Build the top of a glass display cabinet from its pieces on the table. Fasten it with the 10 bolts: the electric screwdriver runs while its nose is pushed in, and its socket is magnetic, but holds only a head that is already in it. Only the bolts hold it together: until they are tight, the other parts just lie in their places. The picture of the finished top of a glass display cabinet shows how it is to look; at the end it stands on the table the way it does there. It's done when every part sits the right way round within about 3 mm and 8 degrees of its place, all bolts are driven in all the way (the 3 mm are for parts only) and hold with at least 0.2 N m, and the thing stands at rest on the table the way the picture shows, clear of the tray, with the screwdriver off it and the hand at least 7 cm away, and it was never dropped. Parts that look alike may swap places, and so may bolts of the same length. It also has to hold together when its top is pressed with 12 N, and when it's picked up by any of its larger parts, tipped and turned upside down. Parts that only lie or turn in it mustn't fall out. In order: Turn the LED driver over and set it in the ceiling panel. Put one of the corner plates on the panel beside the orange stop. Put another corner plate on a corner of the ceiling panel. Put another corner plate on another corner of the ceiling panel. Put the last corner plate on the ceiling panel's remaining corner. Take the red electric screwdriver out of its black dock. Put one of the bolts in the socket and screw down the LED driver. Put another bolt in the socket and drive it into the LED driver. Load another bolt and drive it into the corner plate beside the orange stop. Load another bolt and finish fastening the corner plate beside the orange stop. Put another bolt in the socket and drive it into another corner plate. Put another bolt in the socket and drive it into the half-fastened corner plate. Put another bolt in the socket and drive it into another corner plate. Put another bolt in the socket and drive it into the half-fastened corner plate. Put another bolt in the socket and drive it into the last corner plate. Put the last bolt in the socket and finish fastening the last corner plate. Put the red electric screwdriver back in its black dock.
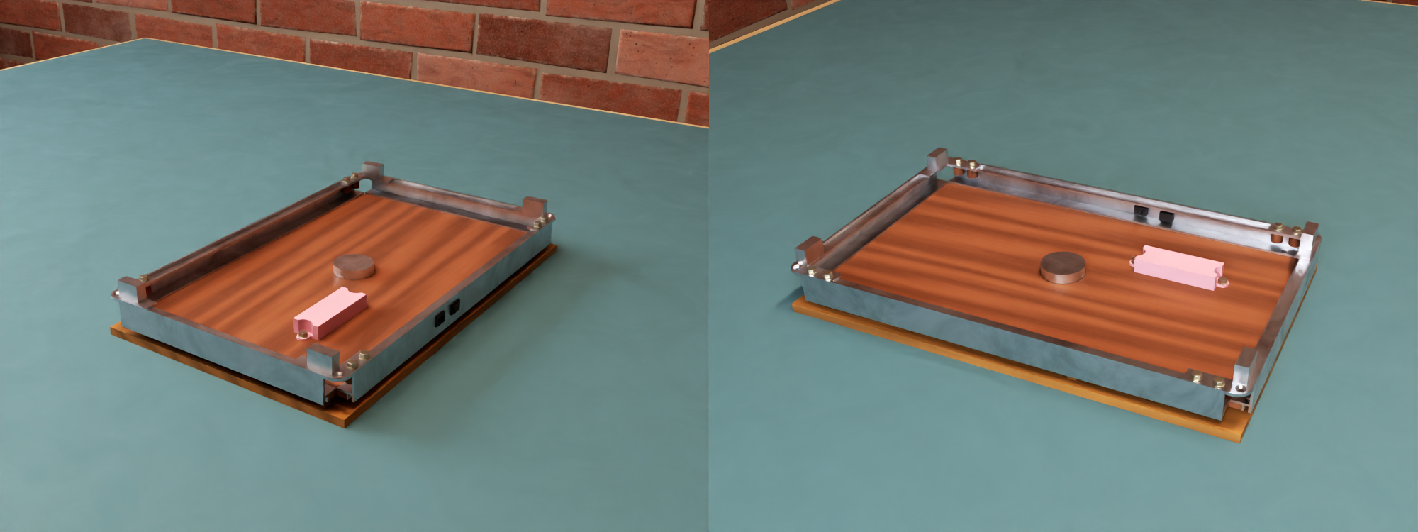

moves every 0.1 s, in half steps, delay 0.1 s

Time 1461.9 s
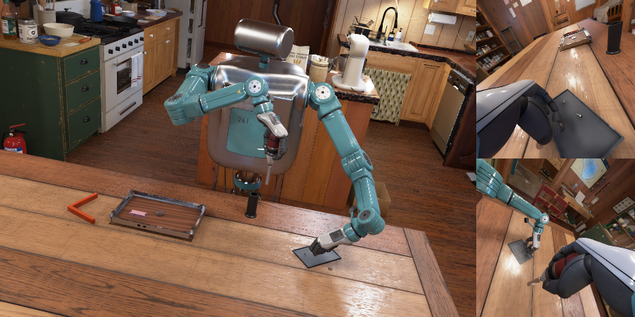C526 R548642556496600501571504430025t516526624i524566625m506566624e468623586 L600721536492594532596500527000t518460606i519446608m506457574e633660591

L492508518501534501500t500498500
L493512517501528501500t500497500
L497508508501516501500t500499499i500502499
Lt500497498i501505497m500500498
L500500500t501495497i502507496m500500497
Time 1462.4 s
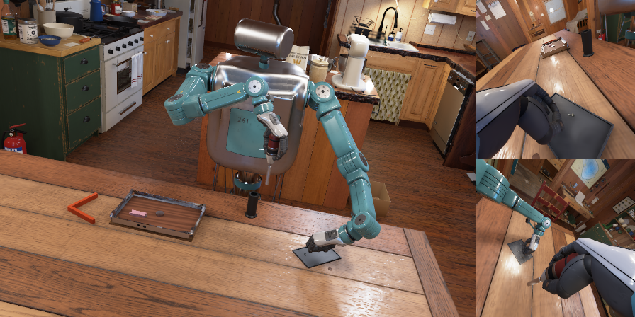C526 R548642556496600501571504430025t516526624i524566625m506566624e468623586 L599723539497594534600501507000t518460607i519448608m506457574e628659588

Lt501494497i501506496m500500497
Lm500500497
Lm500500497
Lm500500497
Lm500500497
Lm500500497
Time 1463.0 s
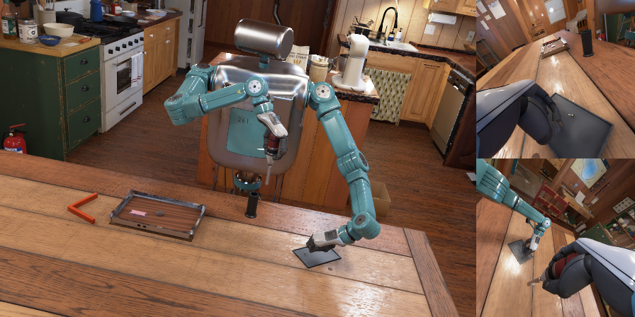C526 R548642556496600501571504430025t516526624i524566625m506566624e468623586 L599723539497594534600501507000t518460606i519449607m507456568e628659587

Lm500500497
Lm500500497
hold
Lm500499498
hold
Lm500499499
hold
Ri498486496
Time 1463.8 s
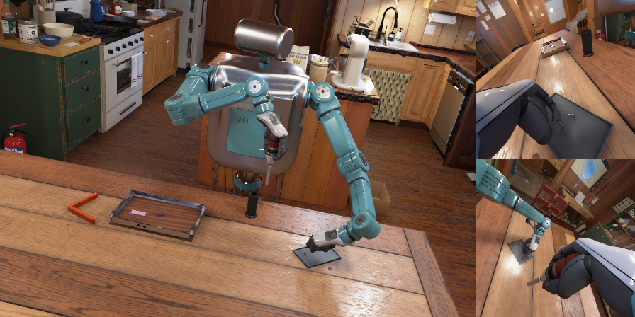C526 R548642556496600501571504430025t516526624i524566625m506566624e468623586 L599723539497594534600501507000t518460606i519449607m507455563e628659587

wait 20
Rt501533487
hold
hold
Rt502533487
hold
hold
hold
hold
hold
hold
hold
Rt503533487
hold
hold
hold
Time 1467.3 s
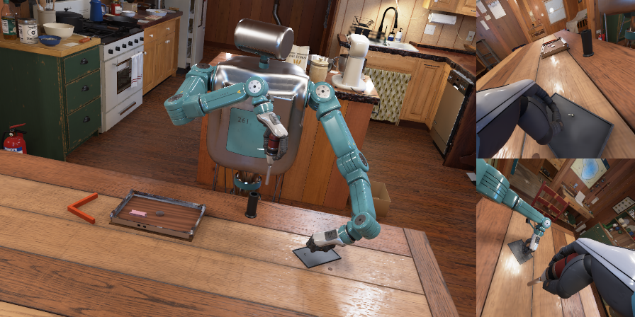C526 R548642556496600501571504430025t515526624i524566625m506566624e468623586 L599723539497594534600501507000t518460606i519449607m507455563e628659587

L500500503
L497504506500502500500
L497506508500504500500
L497508508500504500500
L498508507500504500500
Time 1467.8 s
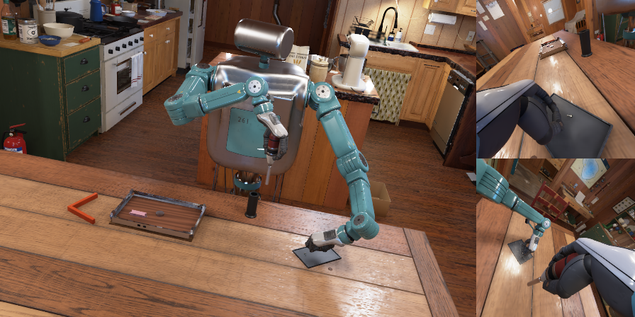C526 R548642556496600501571504430025t515526624i524566625m506566624e468623586 L599724541497594534600501505000t518460606i519449607m507455563e628659588

L498508507500504500500
L498508507
L500510506500502500500
L501510504500502500500
L500508503
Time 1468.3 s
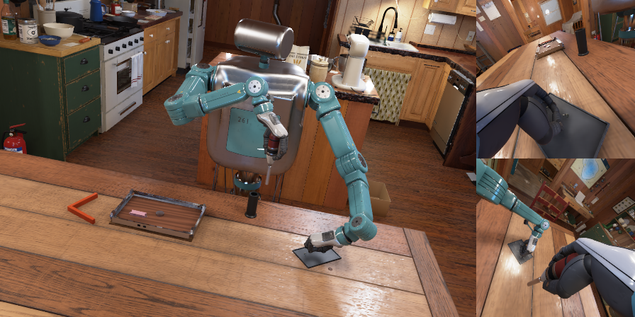C526 R548642556496600501571504430025t515526624i524566625m506566624e468623586 L599726542498594534600501503000t518460606i519449607m507455563e627660588

L500506503
L500506503
hold
L500504500
L500504500
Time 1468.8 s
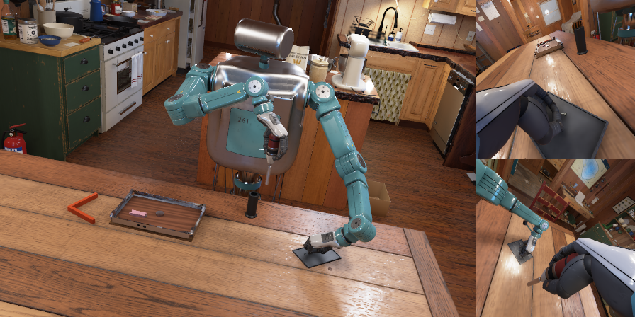C526 R548642556496600501571504430025t515526624i524566625m506566624e468623586 L599728543498594534600501502000t518460606i519449607m507455563e627660588

L500504500
hold
L500502500
L500504500
hold
